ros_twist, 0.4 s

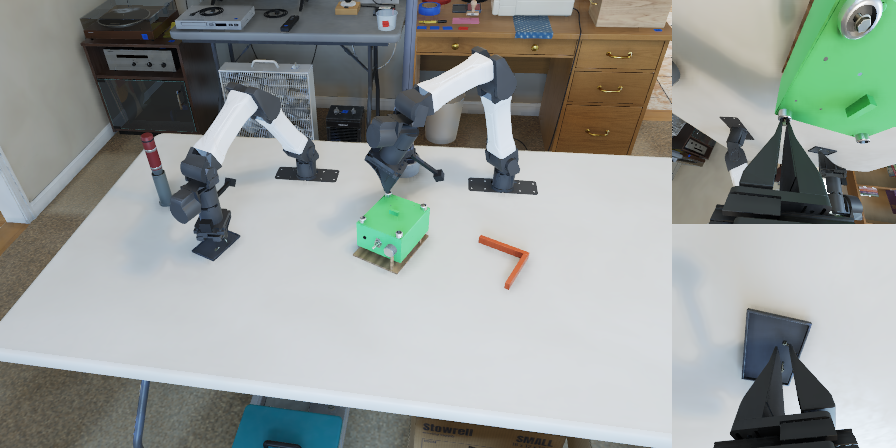R 403 -457 27, 0 0 -100, -6 100 0, 14. L 280 -19 127, -13 -45 -89, 96 -26 -1, 6. Camera 1448 96 979, -75 -17 -64, -18 98 -5

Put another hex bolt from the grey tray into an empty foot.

right_twist: {linear: {x: 0.000, y: 0.004, z: 0.004}, angular: {x: -0.01, y: -0.01, z: 1.13}}
right_gripper: {position: 0.014}
left_twist: {linear: {x: 0.000, y: 0.000, z: 0.000}, angular: {x: 0.00, y: 0.00, z: 0.00}}
left_gripper: {position: 0.004}
